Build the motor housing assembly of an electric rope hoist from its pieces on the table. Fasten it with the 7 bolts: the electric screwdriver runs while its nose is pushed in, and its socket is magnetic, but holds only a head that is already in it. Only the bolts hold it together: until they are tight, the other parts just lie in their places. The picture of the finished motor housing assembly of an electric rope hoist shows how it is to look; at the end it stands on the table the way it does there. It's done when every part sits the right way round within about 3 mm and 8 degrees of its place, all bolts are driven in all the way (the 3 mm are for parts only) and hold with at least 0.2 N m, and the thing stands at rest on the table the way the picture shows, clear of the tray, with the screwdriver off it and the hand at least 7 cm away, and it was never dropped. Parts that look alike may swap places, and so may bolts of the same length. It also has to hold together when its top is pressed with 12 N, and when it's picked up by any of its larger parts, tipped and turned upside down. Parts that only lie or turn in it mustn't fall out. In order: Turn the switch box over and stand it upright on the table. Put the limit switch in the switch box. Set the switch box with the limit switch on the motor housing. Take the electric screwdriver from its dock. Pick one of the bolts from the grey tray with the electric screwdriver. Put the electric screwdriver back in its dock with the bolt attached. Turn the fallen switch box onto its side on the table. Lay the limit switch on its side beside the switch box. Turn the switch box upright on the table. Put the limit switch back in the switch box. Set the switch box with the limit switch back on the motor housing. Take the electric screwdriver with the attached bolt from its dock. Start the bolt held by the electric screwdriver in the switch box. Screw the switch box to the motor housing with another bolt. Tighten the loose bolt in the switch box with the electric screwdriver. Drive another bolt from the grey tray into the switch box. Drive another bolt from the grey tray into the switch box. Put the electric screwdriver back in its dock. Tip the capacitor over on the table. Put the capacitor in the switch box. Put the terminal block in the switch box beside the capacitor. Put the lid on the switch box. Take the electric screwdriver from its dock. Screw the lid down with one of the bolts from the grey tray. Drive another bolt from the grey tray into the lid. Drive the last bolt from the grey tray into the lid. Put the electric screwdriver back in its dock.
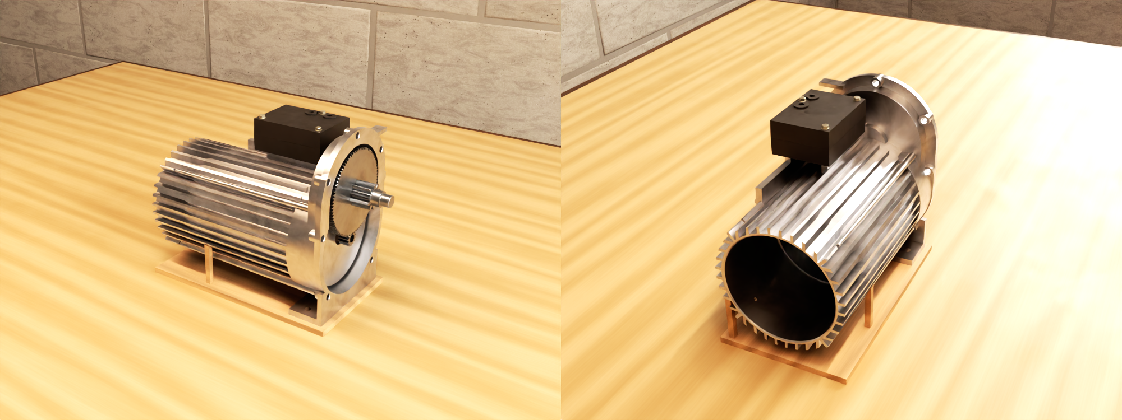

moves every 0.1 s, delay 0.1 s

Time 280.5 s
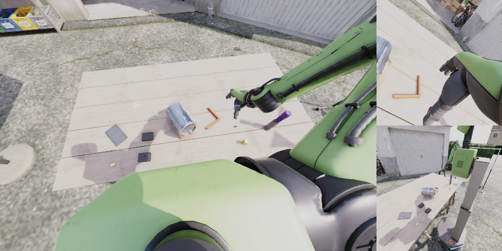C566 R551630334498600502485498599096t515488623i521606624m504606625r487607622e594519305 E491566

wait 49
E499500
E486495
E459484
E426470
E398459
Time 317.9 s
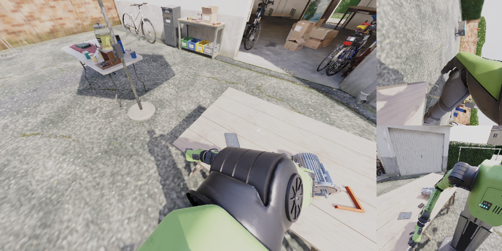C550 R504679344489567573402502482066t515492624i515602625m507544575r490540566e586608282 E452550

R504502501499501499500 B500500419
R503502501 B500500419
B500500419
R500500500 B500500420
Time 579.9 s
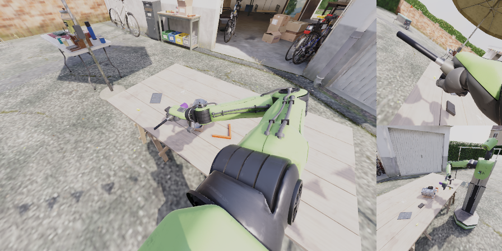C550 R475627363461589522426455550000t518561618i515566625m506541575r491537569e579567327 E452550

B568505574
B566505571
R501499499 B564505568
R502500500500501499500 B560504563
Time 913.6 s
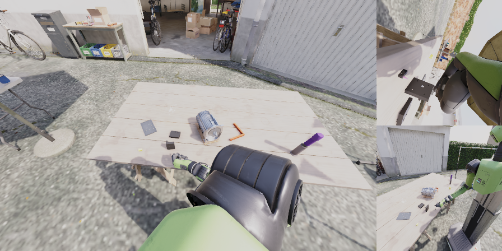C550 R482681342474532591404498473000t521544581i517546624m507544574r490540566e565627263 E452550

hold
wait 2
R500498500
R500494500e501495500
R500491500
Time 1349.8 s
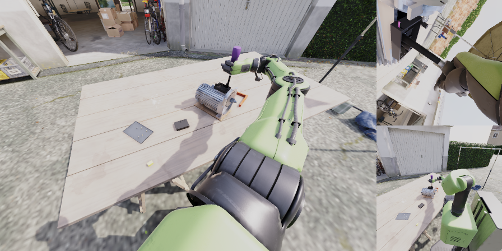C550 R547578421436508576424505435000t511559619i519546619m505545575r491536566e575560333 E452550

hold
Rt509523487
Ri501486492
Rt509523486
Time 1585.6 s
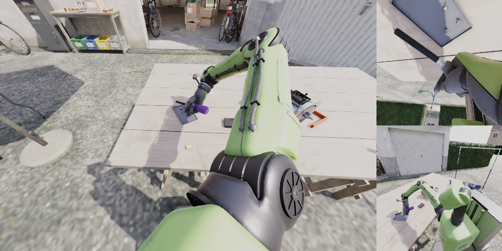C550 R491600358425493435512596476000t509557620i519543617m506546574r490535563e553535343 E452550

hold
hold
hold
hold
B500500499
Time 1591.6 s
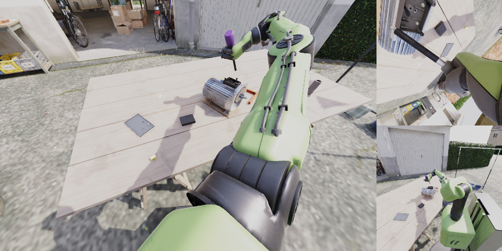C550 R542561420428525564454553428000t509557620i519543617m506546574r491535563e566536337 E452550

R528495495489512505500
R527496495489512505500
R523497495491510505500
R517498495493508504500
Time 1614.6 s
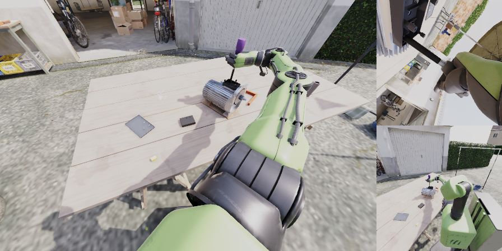C550 R552571426444507583417506444000t509557620i519543617m506546574r491535563e575557333 E452550

R500504501
hold
hold
R501504501
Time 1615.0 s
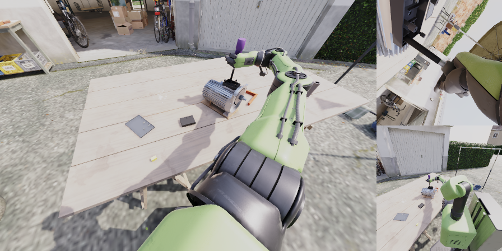C550 R552571426444507583417506444000t509557620i519543617m506546574r491535563e575557333 E452550

hold
hold
hold
hold
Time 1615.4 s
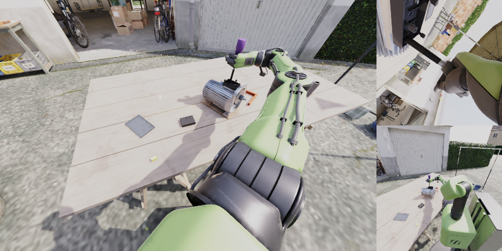C550 R552571426444507582418506444000t509557620i519543617m506546575r491535563e575557333 E452550

R500502501
R500500501
R500499500
R501500500501500501500
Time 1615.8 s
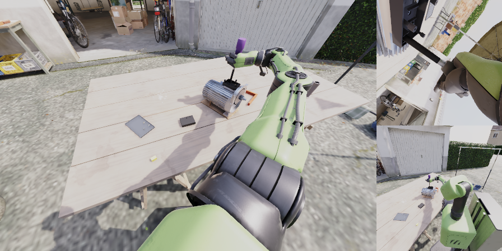C550 R552571426444507583418506444000t509557620i519543617m506546575r491535563e575556333 E452550

R500501499
R500501500
hold
R500501500500500501500
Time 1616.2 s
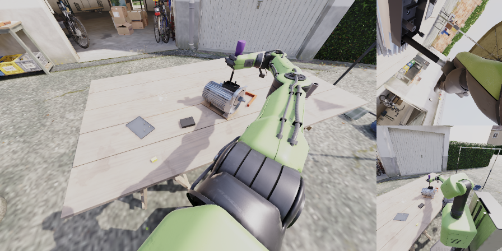C550 R552573426444507582418506443000t509557620i519543617m506546575r491535563e575558333 E452550

hold
hold
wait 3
R501499500
R501497500i502491495
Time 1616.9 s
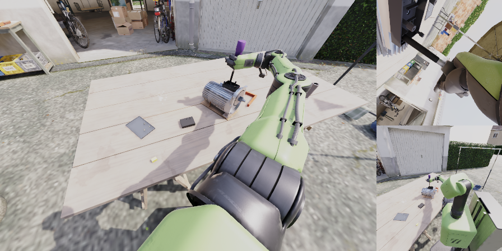C550 R552573426444507582418506443000t509557620i519543617m506546575r491535563e575558333 E452550

R501496500
R501495499
R500493499
R499492499
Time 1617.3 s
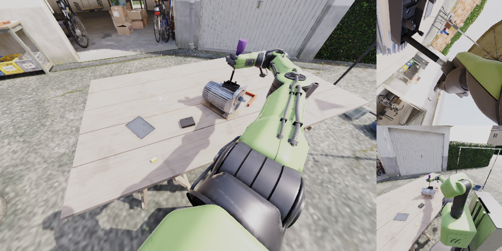C550 R553572425444506582418505443000t509557620i519543618m506546575r491535563e575558333 E452550

R498493499
R498492499
R498489499500499500500e500495500
R499487498
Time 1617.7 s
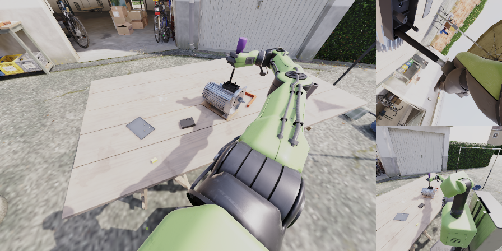C550 R552570425443505582418505443000t509557620i519543618m506546575r491535563e575558333 E452550

R500486499
R500482500499500499500
R499485499
R499488498
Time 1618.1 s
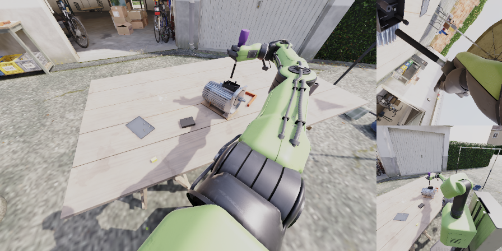C550 R552562425443506582418506442000t509557620i519543618m506546575r491535563e575553333 E452550

R500493499
R500497499500500500500
hold
hold
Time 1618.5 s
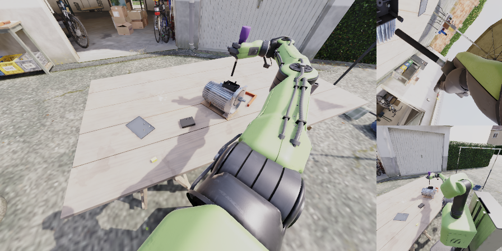C550 R552560425442506582419505442000t509557620i519543618m506546575r491535563e575551333 E452550

hold
hold
hold
Ri502490494
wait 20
R500497499
R500491499
R499483499e500484500
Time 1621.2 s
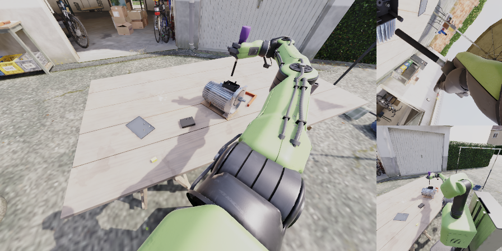C550 R552560425442506582419505442000t510557620i519543617m506546575r491535563e575551333 E452550

R499476499e500475500
R499472499e500470500
R500472499e500469500
R500474499e500470500
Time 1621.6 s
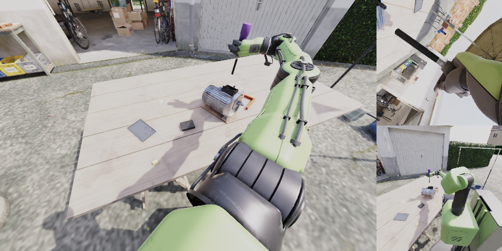C550 R552557425443506582419506442000t510557620i519543617m506546575r491535563e575551333 E452550

R500478499e500473500
R499485499e500480500
R499494499
hold
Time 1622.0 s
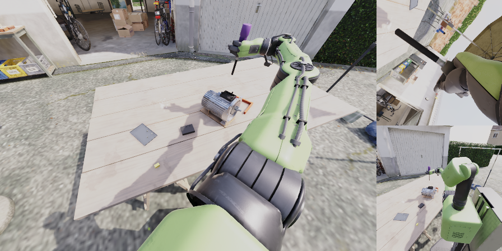C550 R552559425442506582419506442000t510557620i519543617m506546575r491535563e575551333 E452550

hold
hold
hold
hold
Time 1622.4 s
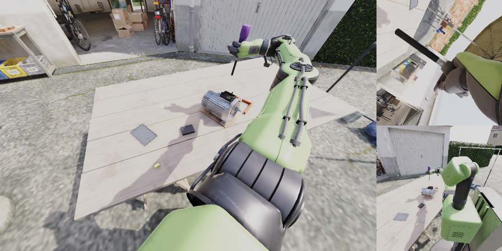C550 R552559425442506582419505442000t510557620i519543617m506546575r491535563e575551333 E452550

R500496499
R500491499
R499483499e500484500
R499476499e500475500
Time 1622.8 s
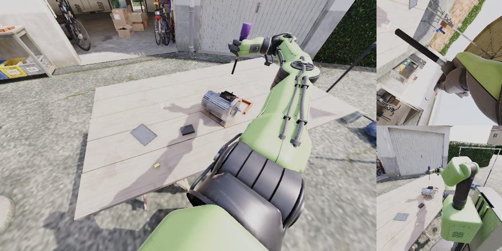C550 R552557425442506582419505442000t510557620i519543617m506546575r491535563e575550333 E452550

R499472498e500469500
R500472499e500469500
R500473499e500469500
R500478499e500473500
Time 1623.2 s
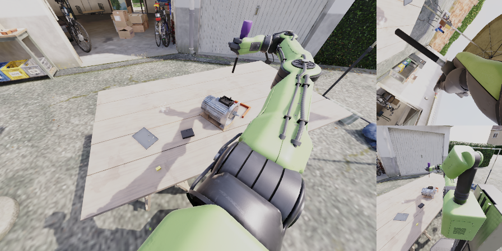C550 R552555425443506582418506442000t510557620i519543617m506546575r491535563e575550333 E452550

R499485499e500480500
hold
hold
hold
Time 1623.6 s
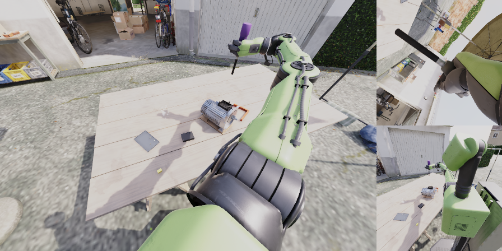C550 R552557425442506582419506442000t510557620i519543617m506546575r491535563e575550333 E452550

hold
hold
hold
R499498499 B499500502
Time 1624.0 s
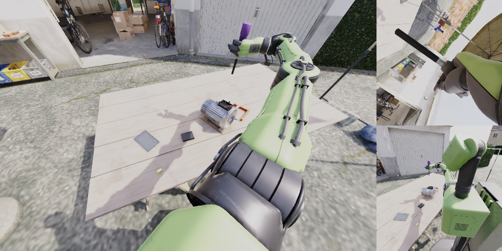C550 R552557425442506582419506442000t510557620i519543617m506546575r491535563e575550333 E452550

R496498500 B498500507
R490498500499499500500 B496500513
R483498501499498499500 B494500520
R479499501500498499500 B492500527
